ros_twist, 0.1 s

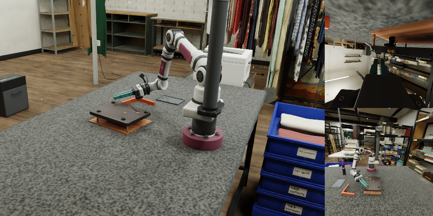R 490 -97 87, 74 62 -24, -64 77 -1, 7. Camera -286 1144 587, 36 -86 -36, -92 -40 4

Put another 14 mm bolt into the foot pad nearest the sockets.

twist: {linear: {x: 0.003, y: 0.001, z: -0.005}, angular: {x: 0.00, y: 0.00, z: 0.00}}
gripper: {position: 0.008}
